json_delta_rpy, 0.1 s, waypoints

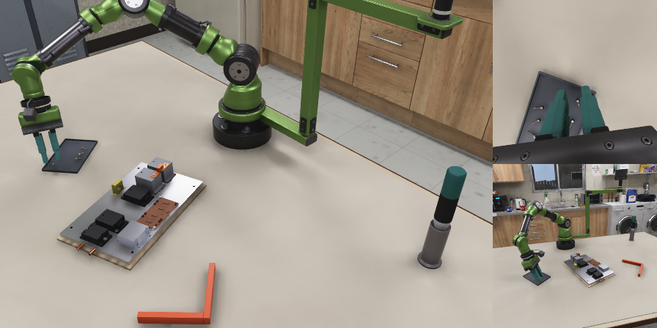R 477 -204 40, 9 28 -96, 95 -32 0, 20. Camera 781 890 757, -54 -60 -59, -74 67 0

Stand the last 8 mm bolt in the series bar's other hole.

{"arm": {"position": {"x": 0.7, "y": -0.8, "z": -12.0}, "rotation": {"roll": 0.2, "pitch": -0.3, "yaw": 0.1}}}
